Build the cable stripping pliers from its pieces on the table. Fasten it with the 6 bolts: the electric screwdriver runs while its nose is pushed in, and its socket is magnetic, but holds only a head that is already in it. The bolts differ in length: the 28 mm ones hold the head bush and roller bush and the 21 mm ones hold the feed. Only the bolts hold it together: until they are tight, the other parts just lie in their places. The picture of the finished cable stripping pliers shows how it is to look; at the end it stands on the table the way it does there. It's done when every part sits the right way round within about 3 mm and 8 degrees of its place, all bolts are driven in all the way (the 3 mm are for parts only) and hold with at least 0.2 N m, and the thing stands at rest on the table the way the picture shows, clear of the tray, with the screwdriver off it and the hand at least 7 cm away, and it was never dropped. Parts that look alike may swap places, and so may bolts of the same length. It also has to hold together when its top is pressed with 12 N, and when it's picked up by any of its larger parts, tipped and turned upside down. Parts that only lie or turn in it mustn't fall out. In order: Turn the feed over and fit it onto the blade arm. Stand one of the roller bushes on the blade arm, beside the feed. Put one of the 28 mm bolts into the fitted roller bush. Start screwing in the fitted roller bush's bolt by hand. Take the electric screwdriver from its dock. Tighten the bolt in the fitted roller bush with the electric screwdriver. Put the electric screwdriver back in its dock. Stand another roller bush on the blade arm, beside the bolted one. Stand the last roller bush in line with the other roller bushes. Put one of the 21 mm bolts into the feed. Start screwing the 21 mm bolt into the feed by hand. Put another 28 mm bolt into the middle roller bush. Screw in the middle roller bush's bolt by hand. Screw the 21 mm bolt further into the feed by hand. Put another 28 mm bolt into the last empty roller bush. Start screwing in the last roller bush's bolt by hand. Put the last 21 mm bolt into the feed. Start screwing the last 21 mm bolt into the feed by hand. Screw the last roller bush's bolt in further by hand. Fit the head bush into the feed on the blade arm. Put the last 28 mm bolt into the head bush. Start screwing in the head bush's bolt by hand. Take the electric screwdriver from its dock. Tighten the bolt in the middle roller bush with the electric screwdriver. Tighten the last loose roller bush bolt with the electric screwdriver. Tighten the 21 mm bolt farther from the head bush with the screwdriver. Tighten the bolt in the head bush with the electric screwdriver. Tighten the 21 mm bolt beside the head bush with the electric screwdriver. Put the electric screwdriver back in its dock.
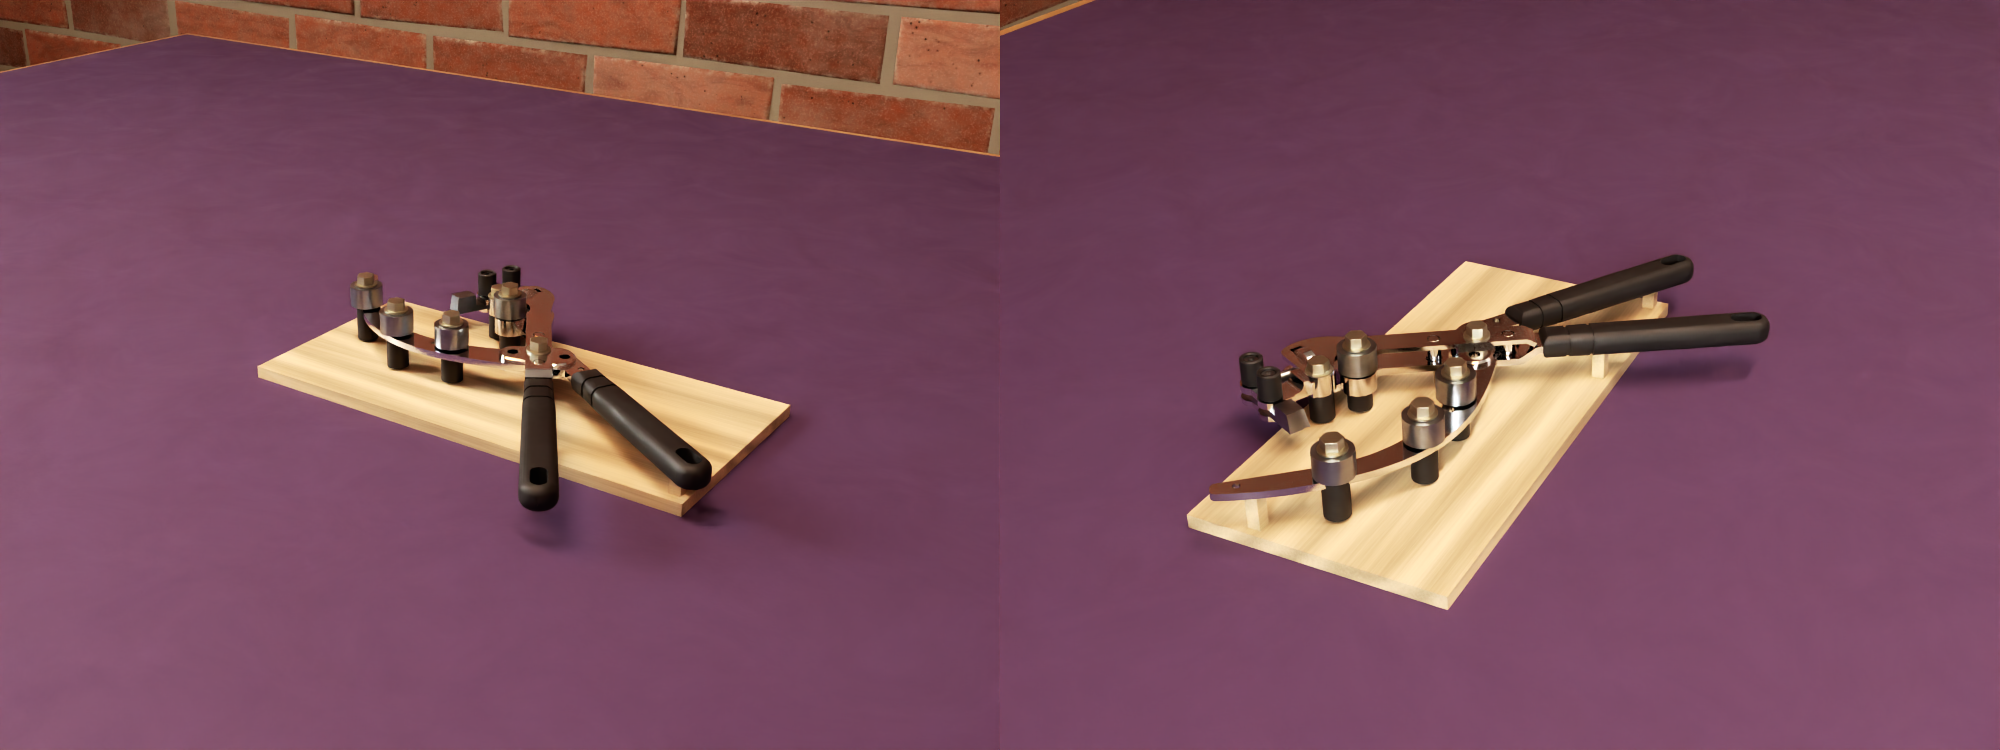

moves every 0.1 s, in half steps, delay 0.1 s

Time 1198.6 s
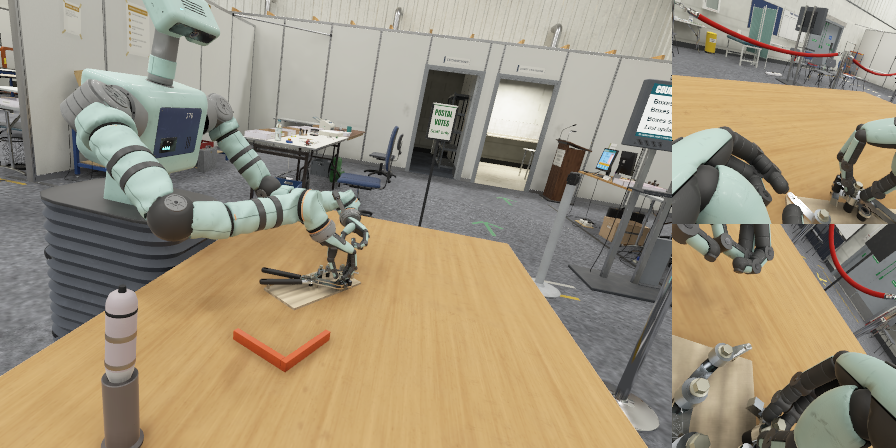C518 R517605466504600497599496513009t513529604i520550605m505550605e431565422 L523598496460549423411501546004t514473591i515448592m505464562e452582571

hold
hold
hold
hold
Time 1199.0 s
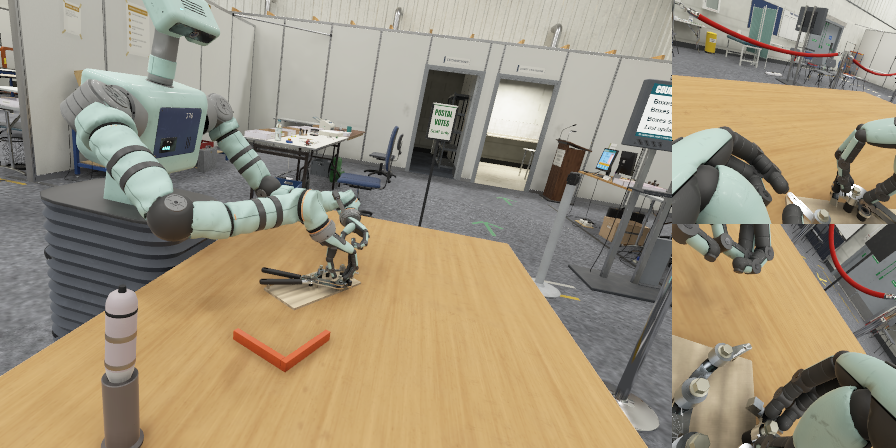C518 R517605466504600497599496513014t513526604i520553605m505553605e431565422 L523598496460549423411501546004t514473591i515448592m505464562e452582571

hold
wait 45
R499496501500500497500
R499496501500500494500
R499496501500500494500
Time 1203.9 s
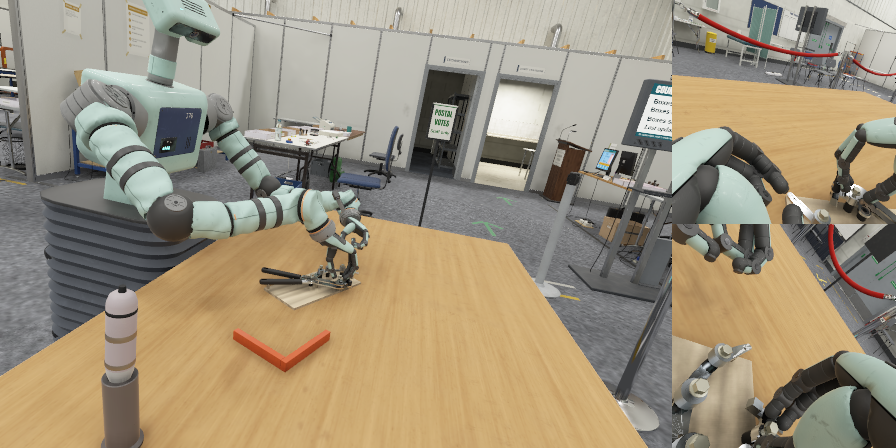C518 R517605466506600497599495513014t513526604i520553605m505553605e430565422 L523598496460549423411501546004t514473591i515448592m505464562e452582571

R499496501498498496500
R499496501497484497500
R499496501496466499500
R497496500494444503500
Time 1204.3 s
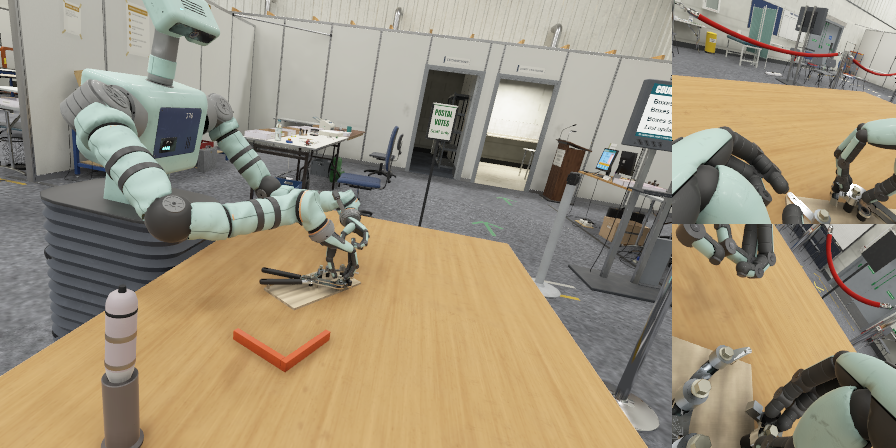C518 R518605467509600496598492518014t513526604i520553605m505553605e430565421 L523598496460549423411501546004t514473591i515448592m505464562e452582571

R499496499493428505500
R499496499493422505500
R499496499493422505500
R499494501493422505500
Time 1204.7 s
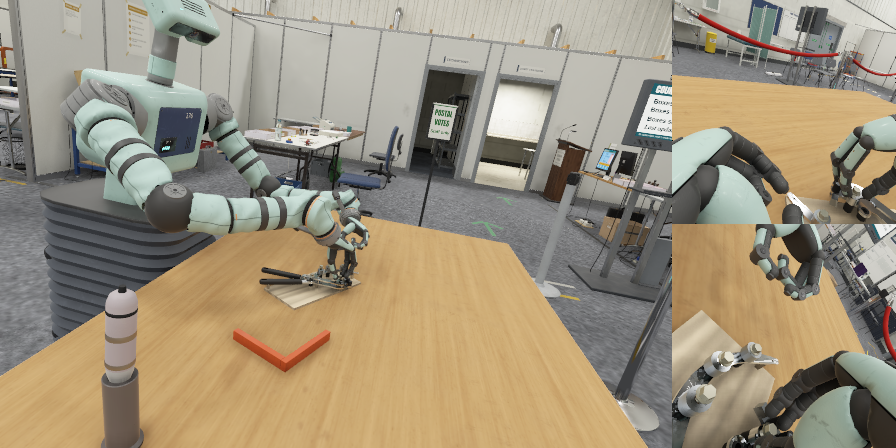C518 R518605467508599494577497563014t513526604i520553605m505553605e432558418 L523598496460549423411501546004t514473591i515448592m505464562e452582571

R499494501494424503500
R497496503496436502500
R497496503496454502500
R497496500496476502500
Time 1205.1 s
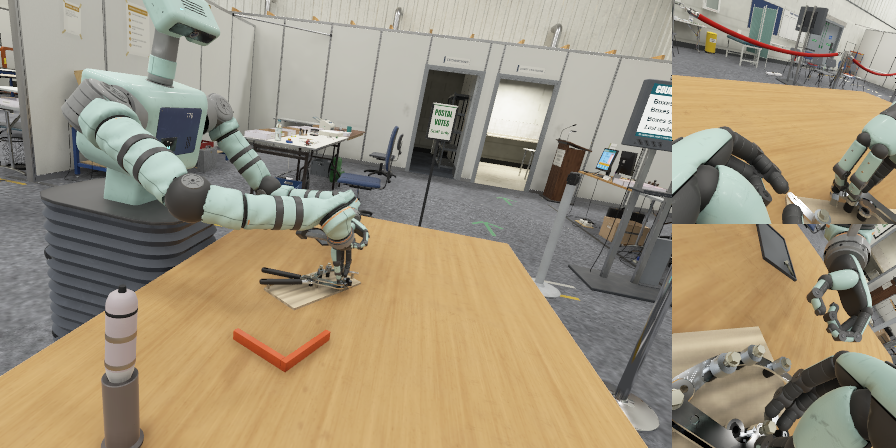C518 R518605467509599495532502595014t513526604i520553605m505553605e439555425 L523598496460549423411501546004t514473591i515448592m505464562e452582571

hold
hold
R496496499
hold
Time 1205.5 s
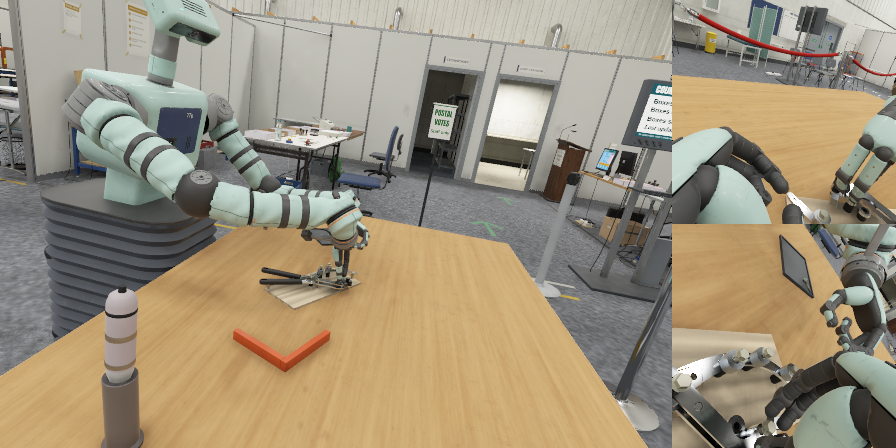C518 R518605467509599494522504597014t513526604i520553605m505553605e441554428 L523598496460549423411501546004t514473591i515448592m505464562e452582571

R497496500
Rt500503500i500499500m500498500
Rt500505500i500497500m500495500
Rt500505500
Ri500496500m500496500
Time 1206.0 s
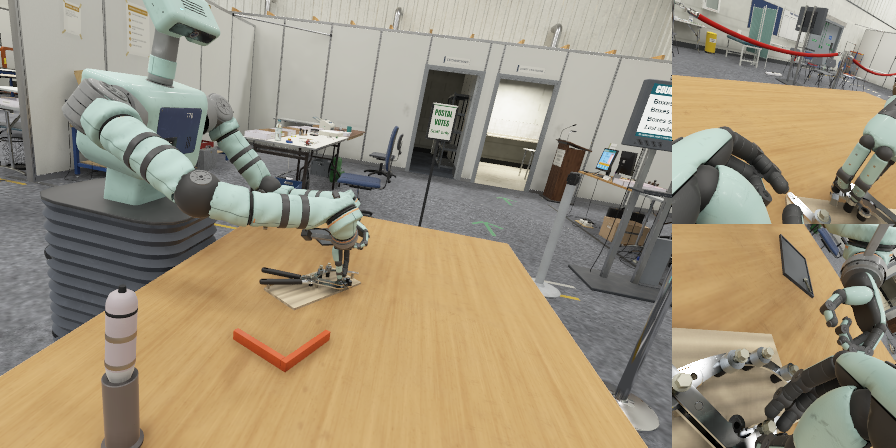C518 R518605467509599494522504597009t513529604i520551605m505550605e441554428 L523598496460549423411501546004t514473591i515448592m505464562e452582571

Rt500501500i500498500m500499500
Rt500504499m500498499
R497496500500504500500
R497496500503520500500
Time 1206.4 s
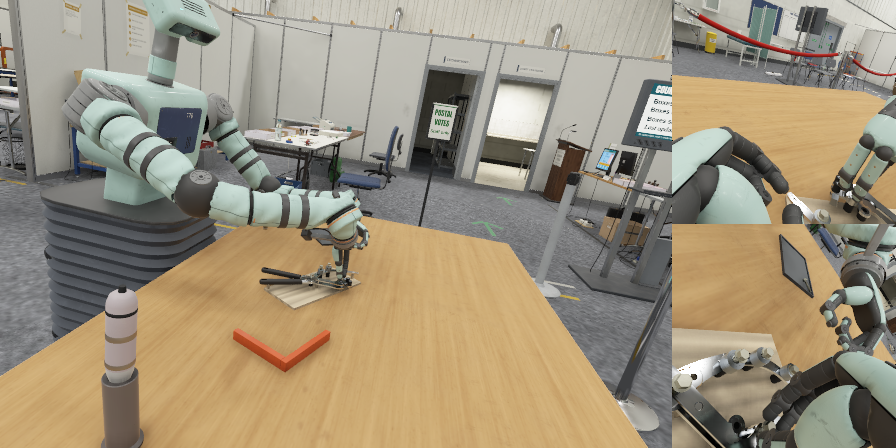C518 R518604467509599494523504597004t513532604i520549605m505547605e440554427 L523598496460549423411501546004t514473591i515448592m505464562e452582571

R497498500506540497500i499498500
R496498499507566495500m500499500
R496498499508584497500i499498499e466516460
R497498500510592495500
